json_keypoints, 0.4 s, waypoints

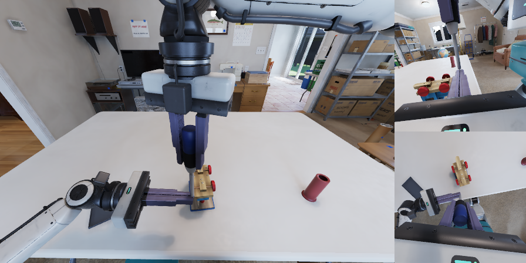R 359 14 300, 0 0 -100, -35 -94 0, 30. L 360 23 153, 3 -99 -11, -100 -3 0, 0. Base. Camera 159 0 496, 84 0 -54, 0 -100 0
{"right": {"points": [359.5, 13.6, 419.5, 367.6, 37.4, 299.5, 350.3, -9.7, 299.5]}, "left": {"points": [356.7, 142.4, 166.1, 349.7, 22.9, 153.0, 370.1, 23.4, 153.0]}, "base": [0.0, 0.0, 0.000]}

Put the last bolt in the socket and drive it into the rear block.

{"right": {"points": [359.5, 13.3, 420.6, 362.2, 22.9, 300.6, 355.3, 4.1, 300.6]}, "left": {"points": [357.0, 142.2, 166.4, 343.1, 22.6, 152.6, 377.6, 23.6, 152.5]}, "base": [0.1, 0.0, -0.001]}
